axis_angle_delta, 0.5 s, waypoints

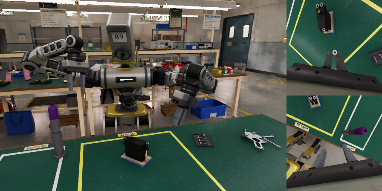R 306 -230 1029, 24 1 -97, 72 -67 18, 52. L 515 190 927, 9 -33 -94, -52 79 -33, 13. Base. Camera 1174 -16 1234, -95 10 -28, 11 99 -1

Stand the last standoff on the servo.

right position: 0.0 0.0 -0.1; rotation: 0.83 0.37 -0.42 0.3
left position: 2.5 -10.6 -2.5; rotation: -0.24 0.93 0.27 32.7; gripper: 0.9
base: 0.0 0.0 0.0
